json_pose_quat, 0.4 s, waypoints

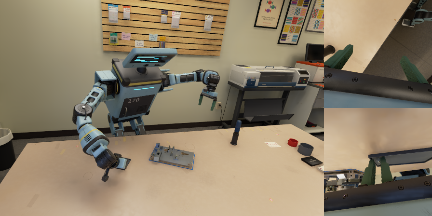R 520 -327 20, -40 59 -70, -75 -65 -11, 13. L 450 377 230, 1 -17 -99, -100 -1 0, 110. Base. Camera 1310 -683 731, -74 56 -38, 58 81 7
{"right": {"position": [0.520, -0.327, 0.020], "rotation": [0.205, -0.848, 0.364, 0.326], "gripper": 0.013}, "left": {"position": [0.450, 0.377, 0.230], "rotation": [0.058, 0.708, -0.701, 0.061], "gripper": 0.110}, "base": [0.000, 0.000, 0.000]}

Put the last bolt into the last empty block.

{"right": {"position": [0.519, -0.326, 0.020], "rotation": [0.204, -0.851, 0.359, 0.324], "gripper": 0.006}, "left": {"rotation": [0.058, 0.706, -0.703, 0.064]}}
